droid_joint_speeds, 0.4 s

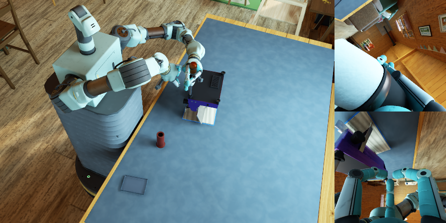R joints 126 -7 -115 113 -109 31 172, 358 217 994, 17 55 -82, -71 64 29, 14, tips 0 -15 133, 13 7 132, -13 8 133. L joints 59 59 -54 118 -50 32 26, 472 88 1117, 23 -97 0, 97 23 1, 17, tips 0 -18 142, 12 -12 155, -13 -6 154. Torso joints 321. Base. Camera 720 -747 2034, -24 57 -79, 92 40 1

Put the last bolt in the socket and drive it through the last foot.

[0.00, 0.00, 0.00, 0.00, 0.00, 0.00, 0.00, 0.90, 0.000, 0.000, 0.000, 0.000, 0.000, 0.000, 0.000, 0.000, 0.000, 0.00, 0.01, -0.01, 0.02, 0.00, -0.02, 0.02, 0.77, 0.000, 0.000, 0.000, 0.003, -0.001, 0.002, -0.003, -0.001, 0.002, 0.000, 0.000, 0.000, 0.000]
